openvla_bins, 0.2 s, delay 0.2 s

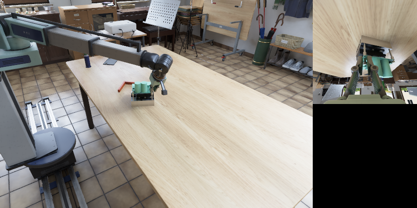R -18 -83 1124, -23 45 86, -90 23 -36, 11. Base. Camera 1428, 1 -84 -55

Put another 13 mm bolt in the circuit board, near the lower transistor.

128 131 131 126 128 128 21 128 128 128
